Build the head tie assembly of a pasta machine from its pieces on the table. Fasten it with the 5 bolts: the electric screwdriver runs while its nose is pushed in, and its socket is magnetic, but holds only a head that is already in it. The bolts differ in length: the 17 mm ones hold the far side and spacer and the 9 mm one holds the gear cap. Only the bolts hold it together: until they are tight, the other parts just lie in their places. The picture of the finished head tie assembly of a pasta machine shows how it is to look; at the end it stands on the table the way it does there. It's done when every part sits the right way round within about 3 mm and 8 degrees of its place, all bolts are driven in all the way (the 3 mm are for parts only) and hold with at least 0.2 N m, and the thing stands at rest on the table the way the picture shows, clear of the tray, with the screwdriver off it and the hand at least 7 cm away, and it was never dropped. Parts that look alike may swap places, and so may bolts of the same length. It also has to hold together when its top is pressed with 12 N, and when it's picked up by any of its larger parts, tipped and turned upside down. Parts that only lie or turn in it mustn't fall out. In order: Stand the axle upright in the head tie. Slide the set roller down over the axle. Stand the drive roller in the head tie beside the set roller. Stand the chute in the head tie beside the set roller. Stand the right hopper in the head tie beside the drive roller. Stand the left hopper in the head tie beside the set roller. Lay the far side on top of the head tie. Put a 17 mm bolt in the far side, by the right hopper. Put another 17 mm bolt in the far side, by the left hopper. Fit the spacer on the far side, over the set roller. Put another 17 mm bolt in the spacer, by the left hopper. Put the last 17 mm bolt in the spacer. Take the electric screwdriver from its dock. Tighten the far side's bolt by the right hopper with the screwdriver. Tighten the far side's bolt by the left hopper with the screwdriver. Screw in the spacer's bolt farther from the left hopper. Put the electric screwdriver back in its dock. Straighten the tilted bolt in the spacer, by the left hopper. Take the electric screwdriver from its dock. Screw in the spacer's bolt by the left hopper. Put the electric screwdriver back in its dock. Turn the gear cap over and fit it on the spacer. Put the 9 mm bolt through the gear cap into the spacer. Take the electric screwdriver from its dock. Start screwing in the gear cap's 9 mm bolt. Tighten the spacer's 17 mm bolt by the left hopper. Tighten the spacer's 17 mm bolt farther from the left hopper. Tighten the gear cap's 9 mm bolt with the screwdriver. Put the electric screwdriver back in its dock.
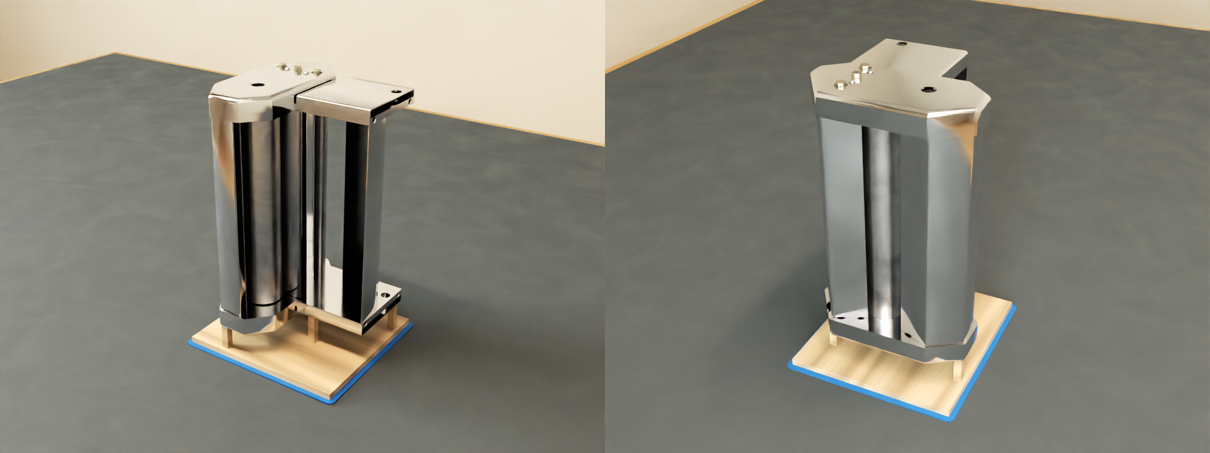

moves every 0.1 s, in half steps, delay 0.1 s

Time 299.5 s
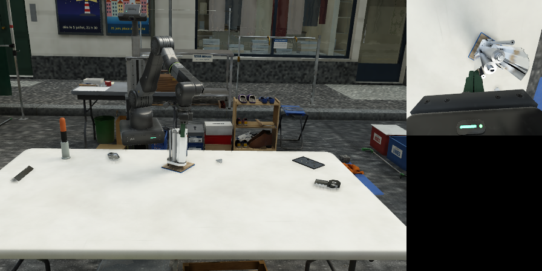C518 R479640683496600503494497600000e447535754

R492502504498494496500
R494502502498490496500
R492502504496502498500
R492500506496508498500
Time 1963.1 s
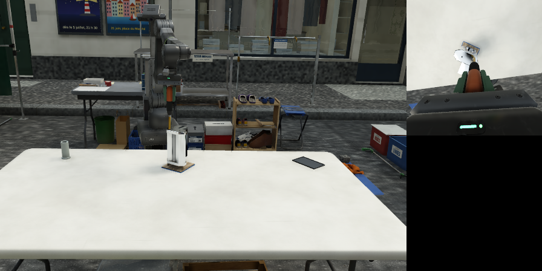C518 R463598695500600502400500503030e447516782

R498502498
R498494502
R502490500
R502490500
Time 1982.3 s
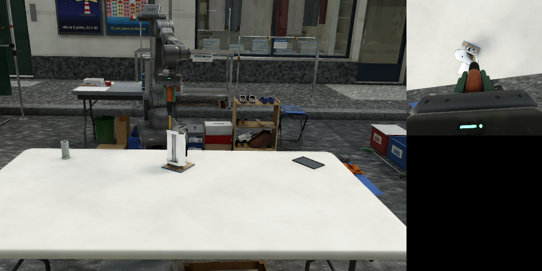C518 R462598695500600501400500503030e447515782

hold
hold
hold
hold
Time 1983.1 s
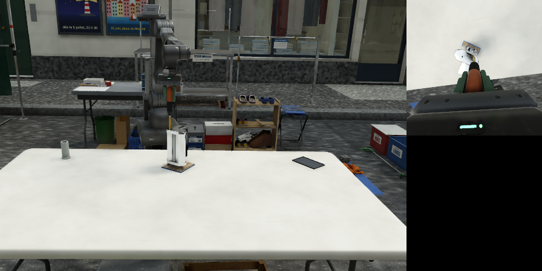C518 R462598695500600501400500503030e447515782

hold
hold
hold
hold
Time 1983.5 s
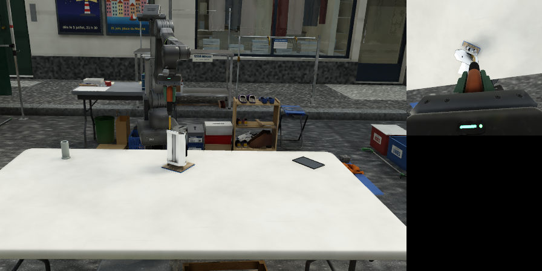C518 R462598695500600501400500503030e447515782

hold
hold
hold
hold
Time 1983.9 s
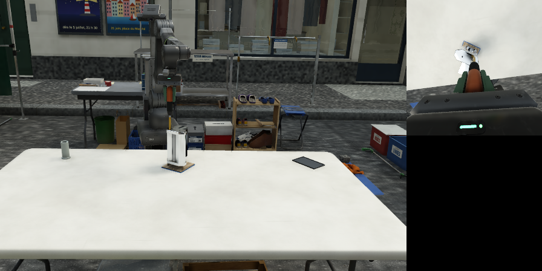C518 R462598695500600501400500503030e447515782

hold
hold
hold
hold
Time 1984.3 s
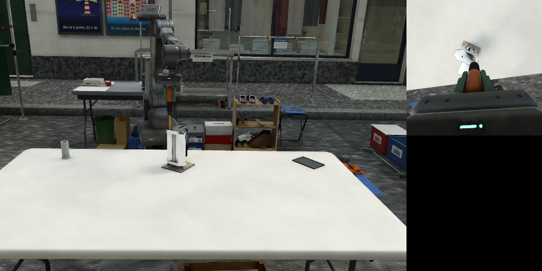C518 R462598695500600501400500503030e447515782

hold
hold
hold
hold
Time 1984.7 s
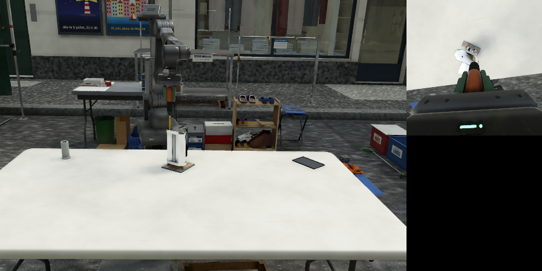C518 R462598695500600501400500503030e447515782

hold
hold
hold
hold
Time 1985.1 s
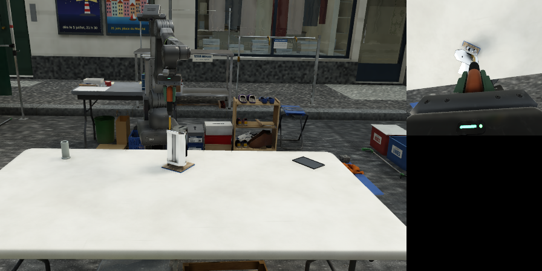C518 R462598695500600501400500503030e447515782

hold
hold
hold
hold
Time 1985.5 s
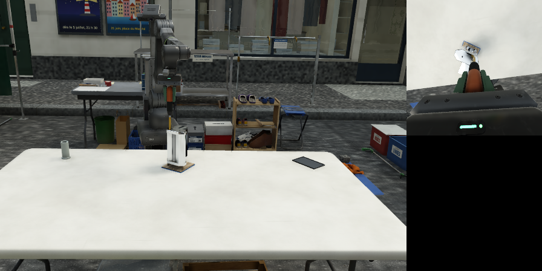C518 R462598695500600501400500503030e447515782

hold
hold
hold
hold
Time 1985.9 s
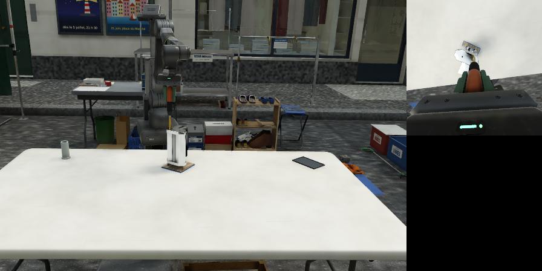C518 R462598695500600501400500503030e447515782

hold
hold
hold
hold
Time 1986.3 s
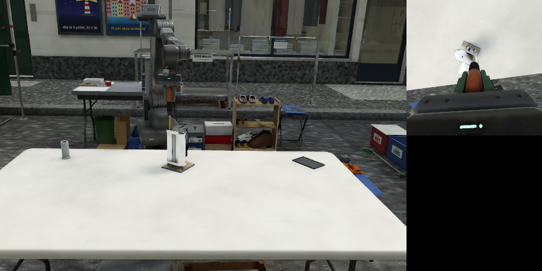C518 R462598695500600501400500503030e447515782

hold
hold
hold
hold
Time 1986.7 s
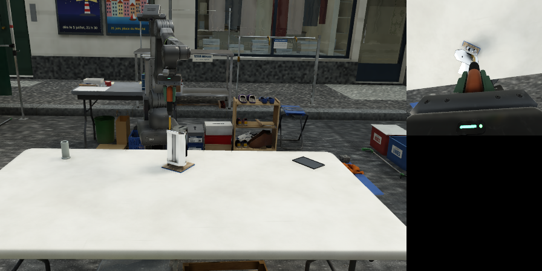C518 R462598695500600501400500503030e447515782

hold
hold
hold
hold
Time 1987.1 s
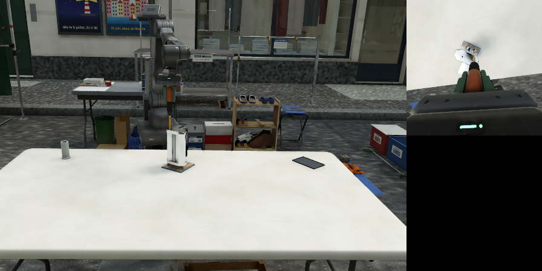C518 R462598695500600501400500503030e447515782

hold
hold
hold
hold
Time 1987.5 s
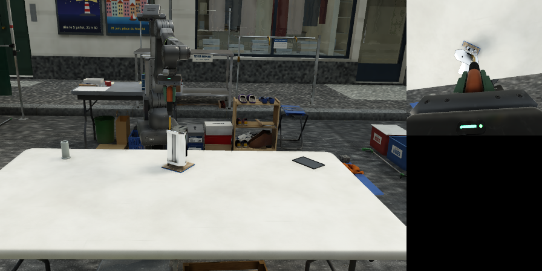C518 R462598695500600501400500503030e447515782

hold
hold
hold
hold
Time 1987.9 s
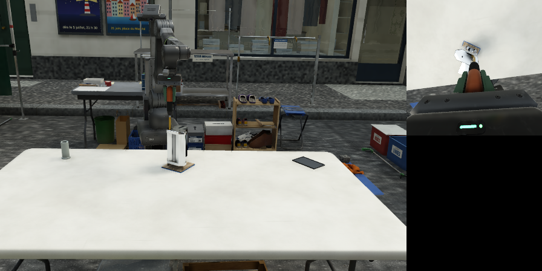C518 R462598695500600501400500503030e447515782

hold
hold
hold
hold
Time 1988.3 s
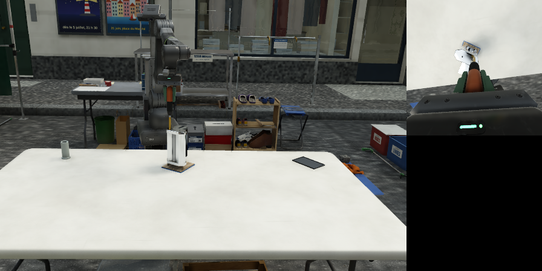C518 R462598695500600501400500503030e447515782

hold
hold
hold
hold
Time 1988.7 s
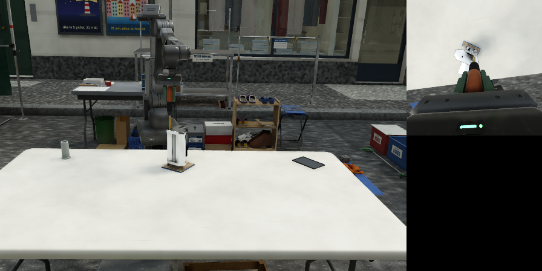C518 R462598695500600501400500503030e447515782

hold
hold
hold
hold
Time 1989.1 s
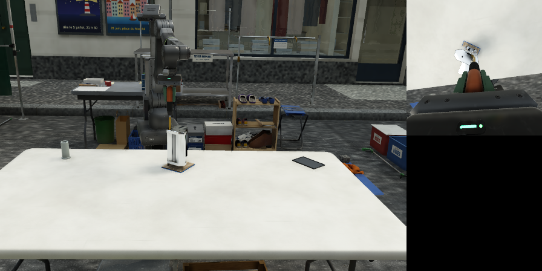C518 R462598695500600501400500503030e447515782

hold
hold
hold
hold
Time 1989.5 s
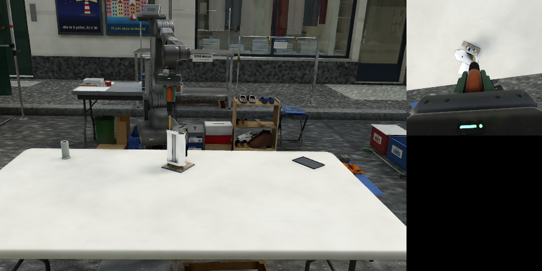C518 R462598695500600501400500503030e447515782

hold
hold
hold
hold
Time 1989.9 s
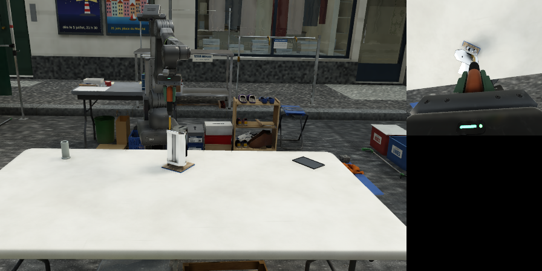C518 R462598695500600501400500503030e447515782

R500498502
R500484502
R503476510
R509470519
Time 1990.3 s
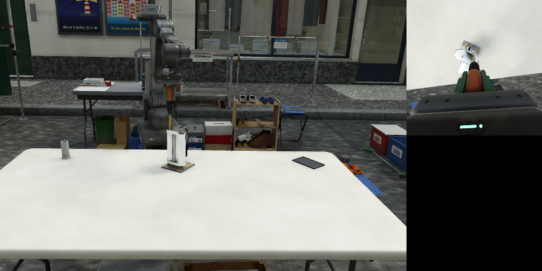C518 R463596695500600502400500503030e446515783

R516480529
R518494533
R514506525
R505512514500500498500
